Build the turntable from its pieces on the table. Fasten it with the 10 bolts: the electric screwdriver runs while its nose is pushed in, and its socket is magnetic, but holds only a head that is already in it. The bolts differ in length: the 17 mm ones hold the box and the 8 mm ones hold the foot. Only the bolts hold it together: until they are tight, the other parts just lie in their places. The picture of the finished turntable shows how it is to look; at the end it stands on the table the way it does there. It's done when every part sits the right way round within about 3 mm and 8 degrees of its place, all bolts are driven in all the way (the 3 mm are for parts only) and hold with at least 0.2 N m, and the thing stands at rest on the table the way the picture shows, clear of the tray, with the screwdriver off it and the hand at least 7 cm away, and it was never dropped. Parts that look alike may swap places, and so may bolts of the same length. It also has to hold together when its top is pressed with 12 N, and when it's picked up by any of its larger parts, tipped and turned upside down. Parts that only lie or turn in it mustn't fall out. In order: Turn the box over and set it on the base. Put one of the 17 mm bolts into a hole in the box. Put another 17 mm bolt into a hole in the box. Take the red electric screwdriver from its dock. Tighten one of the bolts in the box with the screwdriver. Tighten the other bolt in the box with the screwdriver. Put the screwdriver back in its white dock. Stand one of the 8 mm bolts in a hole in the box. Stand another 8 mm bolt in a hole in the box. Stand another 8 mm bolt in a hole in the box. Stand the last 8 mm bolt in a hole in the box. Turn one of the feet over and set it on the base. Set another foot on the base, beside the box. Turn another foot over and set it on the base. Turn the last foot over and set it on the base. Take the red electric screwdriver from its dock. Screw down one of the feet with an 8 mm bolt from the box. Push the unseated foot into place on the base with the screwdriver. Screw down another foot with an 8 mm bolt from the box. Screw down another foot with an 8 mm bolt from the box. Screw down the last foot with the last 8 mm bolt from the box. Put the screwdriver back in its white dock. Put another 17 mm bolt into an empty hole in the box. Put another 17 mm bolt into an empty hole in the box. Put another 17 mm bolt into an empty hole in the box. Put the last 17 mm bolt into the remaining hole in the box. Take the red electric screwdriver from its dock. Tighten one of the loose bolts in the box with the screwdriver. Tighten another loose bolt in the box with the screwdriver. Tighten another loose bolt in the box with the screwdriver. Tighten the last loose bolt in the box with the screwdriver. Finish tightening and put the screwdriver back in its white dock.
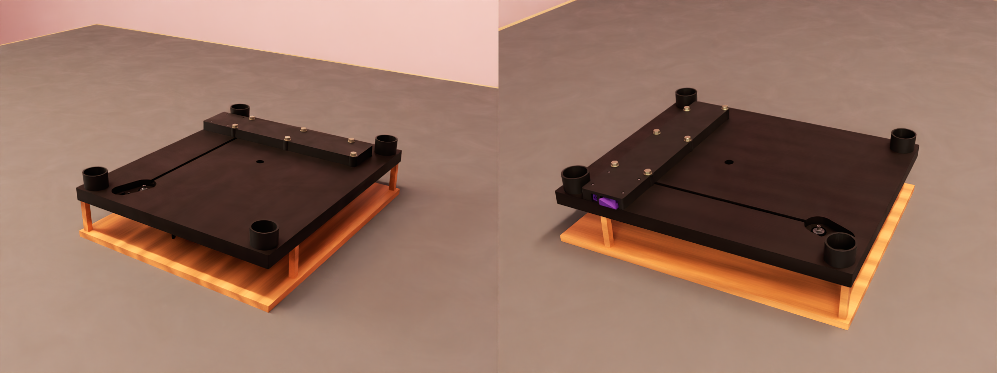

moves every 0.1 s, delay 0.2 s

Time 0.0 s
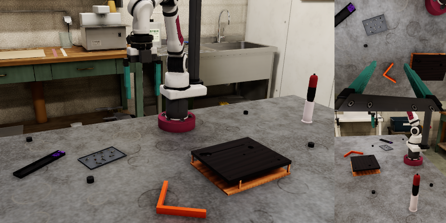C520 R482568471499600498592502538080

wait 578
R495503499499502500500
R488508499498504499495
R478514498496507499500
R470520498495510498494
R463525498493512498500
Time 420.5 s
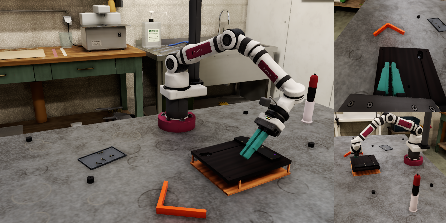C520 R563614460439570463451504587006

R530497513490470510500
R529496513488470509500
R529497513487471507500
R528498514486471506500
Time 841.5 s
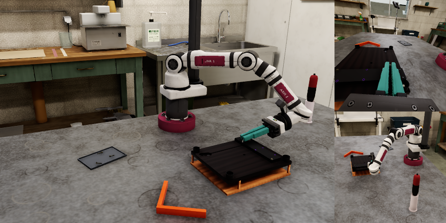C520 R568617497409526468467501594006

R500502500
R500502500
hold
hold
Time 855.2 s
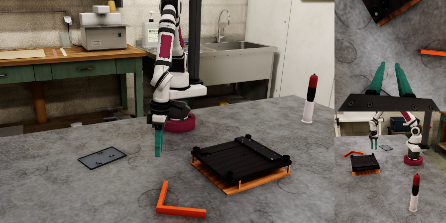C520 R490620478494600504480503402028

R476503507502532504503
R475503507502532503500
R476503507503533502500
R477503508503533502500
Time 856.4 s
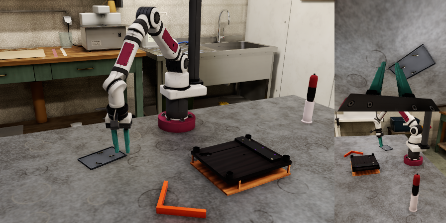C520 R461623490504598519400503508026

R481503513500528500500
R486502510500522501500
R490502507500515501500
R495501504501508501500
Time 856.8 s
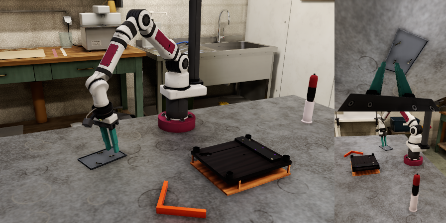C520 R452625496514598515419503559026

R498500501
R500500500500500500500
R500500500
hold
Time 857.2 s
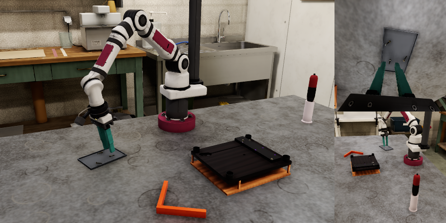C520 R449626498515598513429502570026

hold
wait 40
R500500500500500500486
R501502501
R501504501
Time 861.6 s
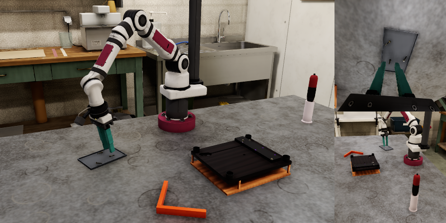C520 R449626498516598513429502570026

R501507501
R502509501
R502509501
R501509500
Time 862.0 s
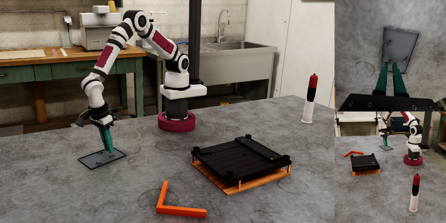C520 R449627498516598513429502570012

R500508500
R499506500
R499504500
R500503500
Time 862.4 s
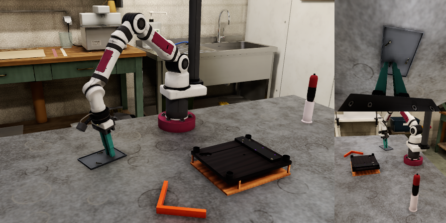C520 R450631498516598513429502570012

hold
hold
R500501500500501500488
hold
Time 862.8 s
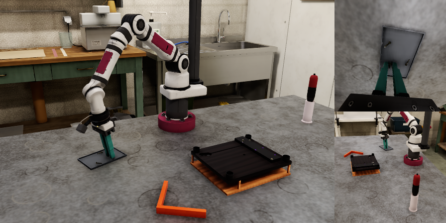C520 R450632498516598513429502570012

R500501500500500500500
hold
hold
hold
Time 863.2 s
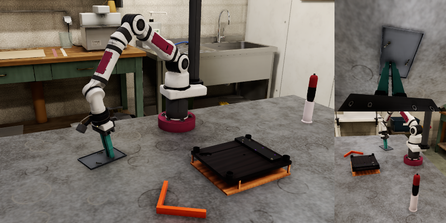C520 R450632498516598513429502570006

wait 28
R500500500
R501496500
R502491498499498500500
R507486494498494502500
R513484488496488503500
R522486481493481505500
R529491475490475506500
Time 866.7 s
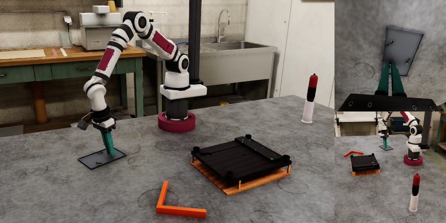C520 R451629497514598512426502567006

R534493473488471505500
R538494474487470504500
R540494475486469502500
R542495476486469501500
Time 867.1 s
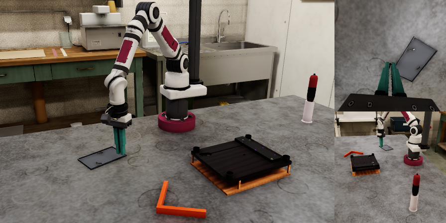C520 R463624488502600501407502537006

R543495479486469499500
R544494481486469497500
R544494483486469495500
R545494485486469494500
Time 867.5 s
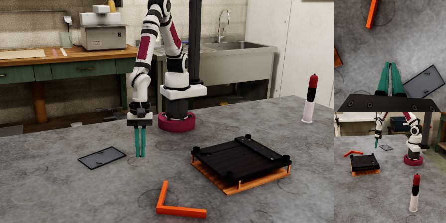C520 R480622478503598482400501490006

R546493486486469493500
R548493488487469491500
R549493490488469489500
R550493492489469488500
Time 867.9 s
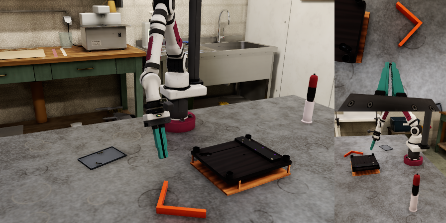C520 R496621472518593469413501451006

R550493496491469487500
R551494499492469486500
R551494502493469486500
R551494505495469485500
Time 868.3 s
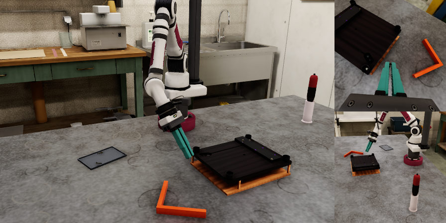C520 R520618468549582472449501414006

R551494508497469484500
R550493511498469484500
R550493514500469484500
R549493516502470484500
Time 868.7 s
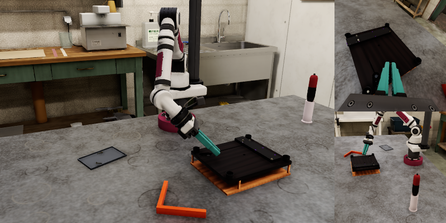C520 R542616469573568495494500400006

R548494519504470485500
R547494521505470486500
R544495522506472487500
R537498520507476488500
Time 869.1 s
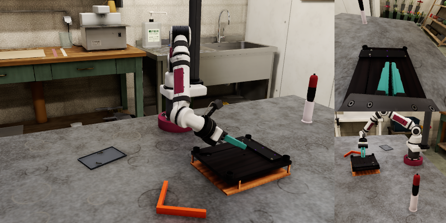C520 R564614476579551533540499408006

R526503515506483492500
R516506510503490495500
R507506504501496497500
R502505501
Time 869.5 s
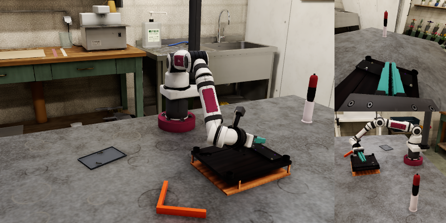C520 R580613483568535565570498428006

R500503500
hold
hold
hold
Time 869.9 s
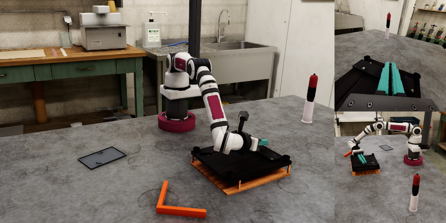C520 R582615485566533567572496431006

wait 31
R500501500
R500504500
R499505500
R499503500
R500501500
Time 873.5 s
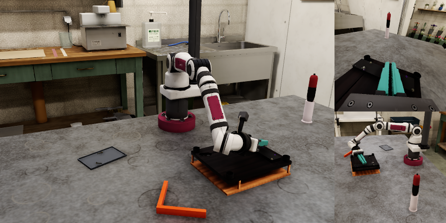C520 R582616485566533567572496431006

hold
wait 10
R500501500
hold
hold
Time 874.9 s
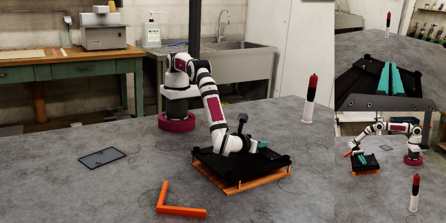C520 R582617485566533567572496431006

R500501500
hold
R500501500
R500502500
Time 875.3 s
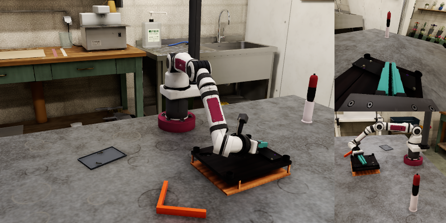C520 R582617485566533567572496431006

R500502500
R500502500
R500502500
hold
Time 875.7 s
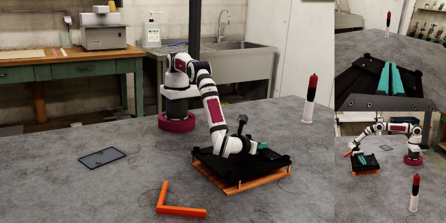C520 R582618485566533567572496431006

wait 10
R500500500500500500514
R500500500500500500507
hold
hold
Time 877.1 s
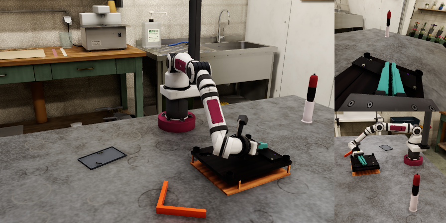C520 R582619485566533567572496431006

hold
hold
hold
R500498500
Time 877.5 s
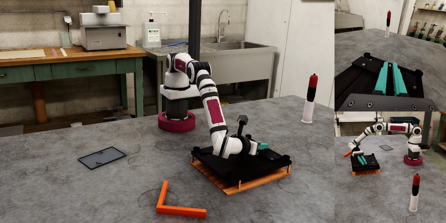C520 R582619485566533567572496431013

R500496500
R500493500
R500491500
R500491500
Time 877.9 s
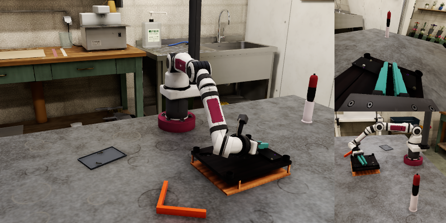C520 R582618485566533567572496431013

R500493500
R500496500
hold
hold
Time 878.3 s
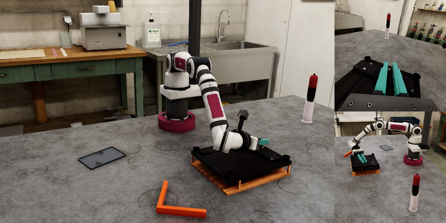C520 R582614485566533567572496431013

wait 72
R499499499
R496498498498498502500
R490497496495495504505
R480498493491491508500
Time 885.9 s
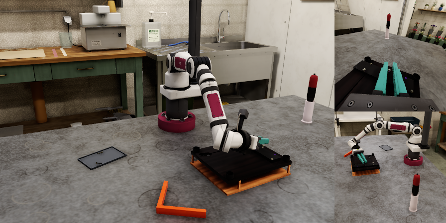C520 R582614485566533567572496431013

R469500490486486511503
R460503487482481513500
R453505486479478514500
R450505487477477512500
